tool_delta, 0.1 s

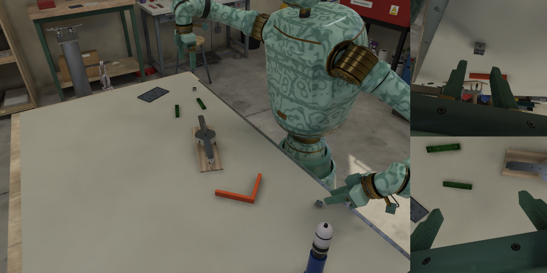R -100 496 1270, 0 100 0, 44 0 -90, 110. L 349 719 682, -56 71 44, -66 -5 -75, 34. Base. Camera 779, -3 57 82, 100 5 0

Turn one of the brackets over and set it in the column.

R500500500 L509500518499500491500 B500500500
